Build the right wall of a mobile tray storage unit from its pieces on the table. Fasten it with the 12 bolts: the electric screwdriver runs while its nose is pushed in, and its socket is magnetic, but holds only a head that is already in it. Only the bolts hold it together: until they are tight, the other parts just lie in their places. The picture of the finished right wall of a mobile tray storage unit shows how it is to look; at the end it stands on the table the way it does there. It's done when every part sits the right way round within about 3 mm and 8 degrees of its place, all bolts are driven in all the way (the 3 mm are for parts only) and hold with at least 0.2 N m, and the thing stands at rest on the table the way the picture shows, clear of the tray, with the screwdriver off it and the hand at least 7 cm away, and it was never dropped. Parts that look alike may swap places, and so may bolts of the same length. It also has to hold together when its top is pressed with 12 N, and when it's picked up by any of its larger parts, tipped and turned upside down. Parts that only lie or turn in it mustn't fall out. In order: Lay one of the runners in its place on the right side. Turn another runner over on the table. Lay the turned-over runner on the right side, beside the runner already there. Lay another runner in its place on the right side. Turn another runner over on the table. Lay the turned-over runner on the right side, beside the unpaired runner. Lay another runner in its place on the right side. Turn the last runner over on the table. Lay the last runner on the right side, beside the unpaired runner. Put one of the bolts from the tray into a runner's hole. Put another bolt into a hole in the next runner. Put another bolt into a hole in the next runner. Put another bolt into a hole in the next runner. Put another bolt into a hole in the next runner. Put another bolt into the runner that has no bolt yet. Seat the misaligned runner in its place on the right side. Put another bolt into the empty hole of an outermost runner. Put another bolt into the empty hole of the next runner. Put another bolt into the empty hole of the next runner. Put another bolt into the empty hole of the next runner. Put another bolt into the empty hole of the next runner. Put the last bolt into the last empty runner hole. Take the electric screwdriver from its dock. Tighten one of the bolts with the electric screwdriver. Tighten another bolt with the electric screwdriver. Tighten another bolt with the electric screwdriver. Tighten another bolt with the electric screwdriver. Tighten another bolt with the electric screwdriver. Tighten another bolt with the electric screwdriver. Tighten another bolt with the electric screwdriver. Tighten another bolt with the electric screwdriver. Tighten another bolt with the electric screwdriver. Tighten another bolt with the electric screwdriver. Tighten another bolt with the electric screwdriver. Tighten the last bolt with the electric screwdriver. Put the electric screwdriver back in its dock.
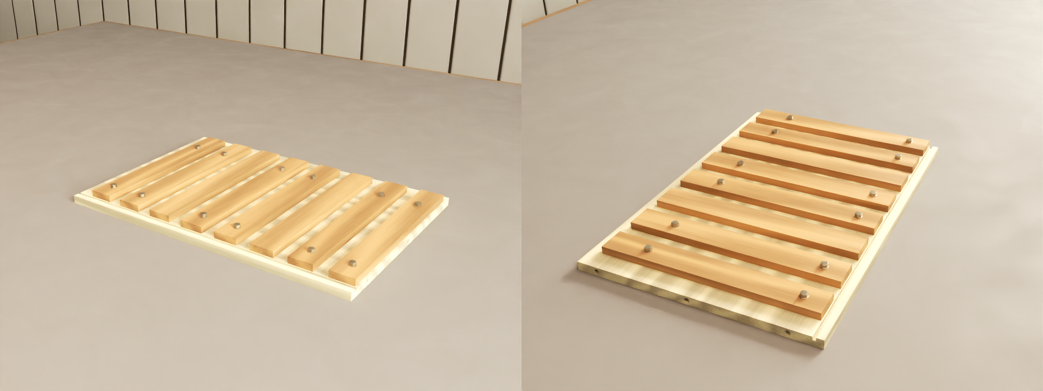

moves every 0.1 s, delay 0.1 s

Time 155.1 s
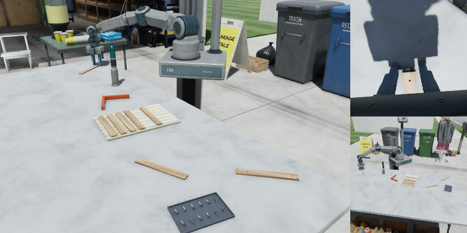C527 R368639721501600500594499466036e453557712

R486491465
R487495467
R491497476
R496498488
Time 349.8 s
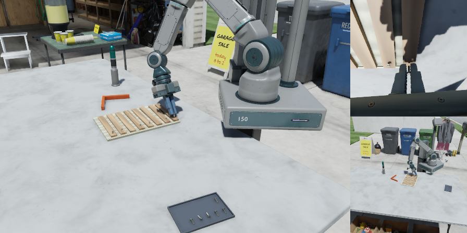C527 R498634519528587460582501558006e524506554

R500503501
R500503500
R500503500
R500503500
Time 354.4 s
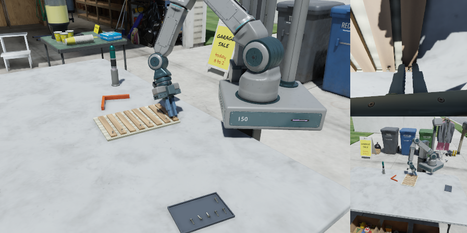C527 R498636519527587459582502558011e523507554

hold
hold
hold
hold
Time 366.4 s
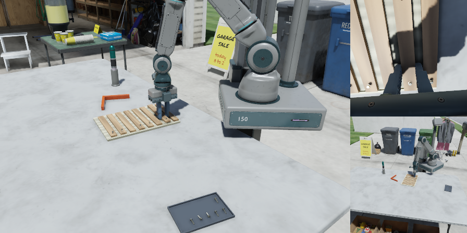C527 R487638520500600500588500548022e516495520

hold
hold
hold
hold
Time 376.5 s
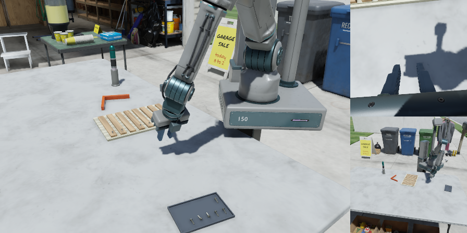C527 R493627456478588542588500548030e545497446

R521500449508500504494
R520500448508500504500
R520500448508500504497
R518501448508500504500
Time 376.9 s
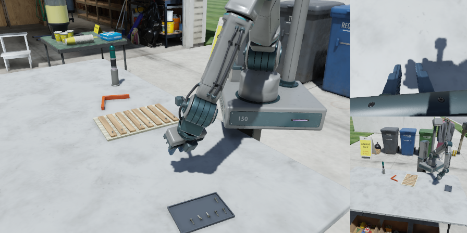C527 R502627434472581552588500548021e554504434

R516501447507500504497
R513499447507500504500
R513499446507500504497
R513499445507500503500
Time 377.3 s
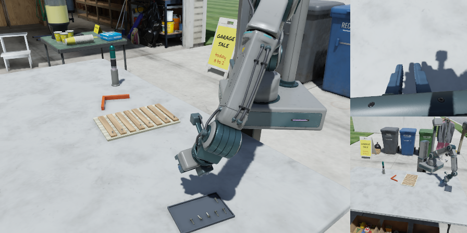C527 R508626412468573560588500547015e560516424

R514500445506500503497
R513499446506500504500
R512503451506500504500
R509514462506500503500
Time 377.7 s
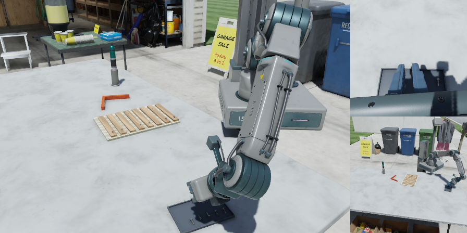C527 R514626389465566567588500547012e563534414

R505523475505500502500
R501522488
R499515496501500501500
hold
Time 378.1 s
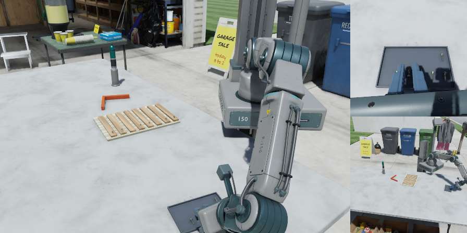C527 R515634382464562570588499547012e563550411

hold
R500500500
R500500500
hold
hold
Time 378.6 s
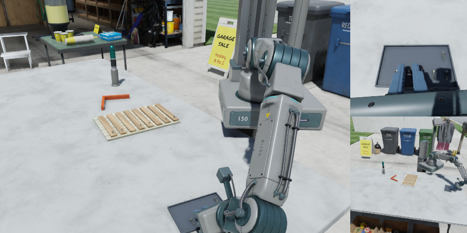C527 R515635382463561570588500547012e563550410

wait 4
R500502500500501500500
R500505500500502500500
R499507501500502500500
R499506501
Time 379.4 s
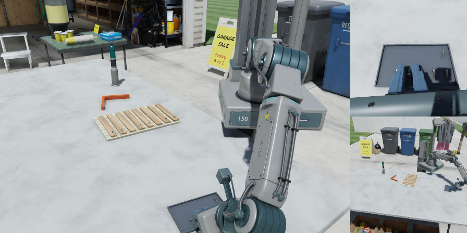C527 R515636382465561571589500545012e562552410

R500505501
R501505500
hold
hold
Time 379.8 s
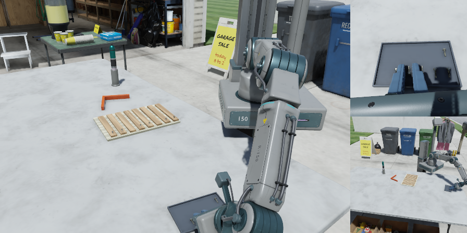C527 R515638383465561571589500545012e562554410

hold
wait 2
R500501500499500500488
hold
hold
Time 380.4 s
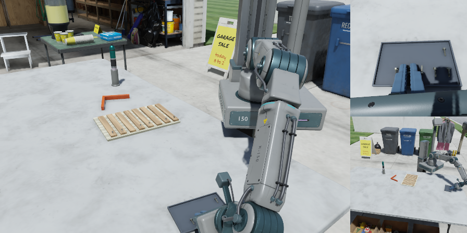C527 R515638383465562570589500545006e562553410

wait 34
R499496501500501500500
R498485502499503499500
R493474508497506498500
R486469518493512497500
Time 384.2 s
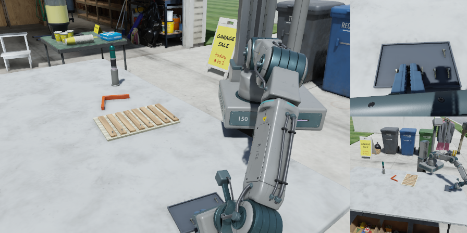C527 R514634383467563571591500542006e560548411

R479474528490518497500
R473485537489521497500
R471494541488522497500
R470497542488522498500
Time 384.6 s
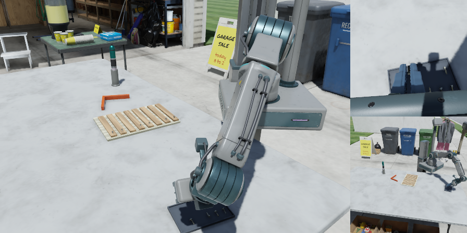C527 R505626396487573567598500518006e548530420

R470497542487522499500
R471499541487522500500
R471500542488522501500
R471499543488522502500
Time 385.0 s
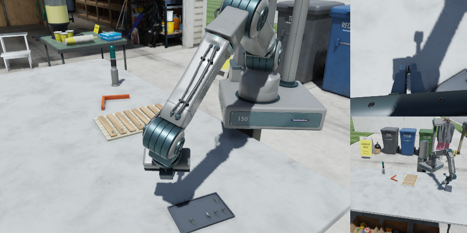C527 R493625413508585553599500486006e536519432

R471498544488522504500
R471499546488522505500
R471500546488522506500
R470501544489522506500
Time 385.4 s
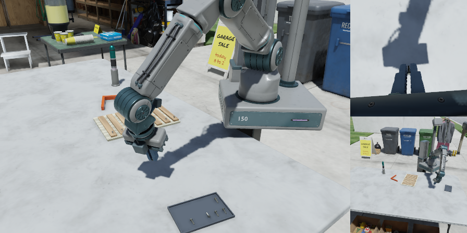C527 R481625432517593533589500455006e527510446

R471501543489522507500
R471501543490522508500
R471500545491523510500
R470500547491523510500
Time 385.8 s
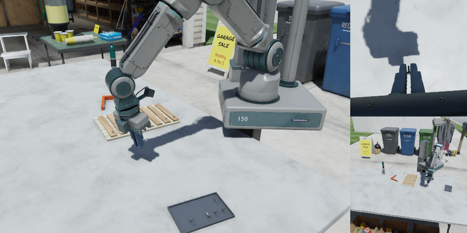C527 R468626450514598513571500429006e520504460

R470500547492523511500
R471499546493523512500
R472499544494524513500
R472499545495524513500
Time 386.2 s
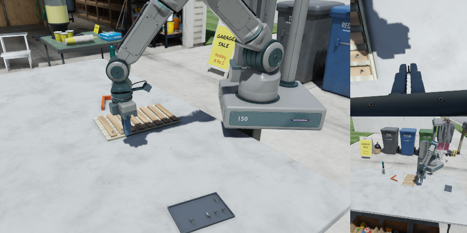C527 R456625469500600500543500410006e515501473

R471500546496523513500
R469500545497523513500
R469500544499524514500
R470501543500524514500
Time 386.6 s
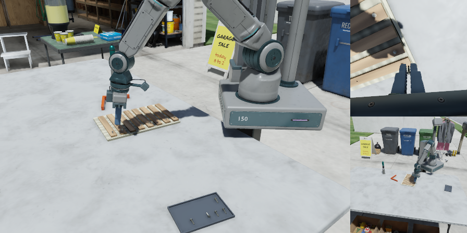C527 R443625488480598497510499400006e511501482

R471501543501523514500
R470501544502523514500
R473505540503522513500
R480515532504520511500
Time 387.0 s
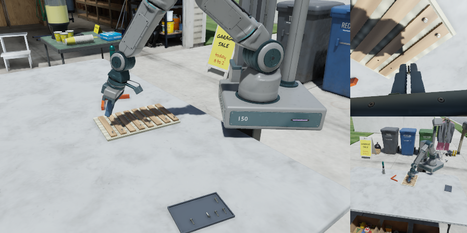C527 R431626507462592509476499403006e507505485

R487520520503515509500
R494517509502508505500
R498510503501503502500
R500505500
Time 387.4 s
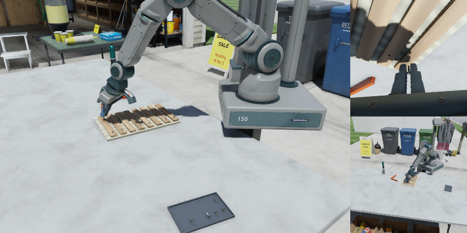C527 R426633514456587520458499409006e502512484

hold
hold
hold
hold
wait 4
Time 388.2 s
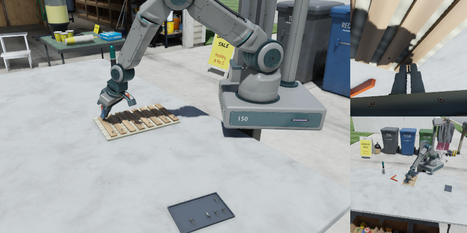C527 R426634514456587520458500409006e502512484

hold
R500500501
R500501502499500500500
R499503502
R499503501
R500504500
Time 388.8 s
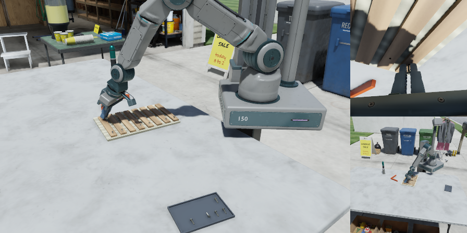C527 R426635515456588519458499409006e501512485

R500503500
R500503500
R500502500
R500501500
